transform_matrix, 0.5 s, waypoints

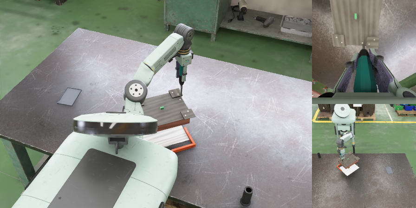R 842 24 334, 0 0 -100, 71 71 0, 27. Base. Camera -468 -399 1448, 67 29 -69, 39 -92 -1
matrix: -0.707 0.707 -0.001 0.842 0.707 0.707 -0.002 0.024 0.000 -0.002 -1.000 0.334; gripper: 0.027
base: 0.000 0.000 0.000

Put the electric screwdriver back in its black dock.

matrix: -0.707 0.707 -0.001 0.842 0.707 0.707 -0.001 0.024 0.000 -0.002 -1.000 0.335; gripper: 0.000
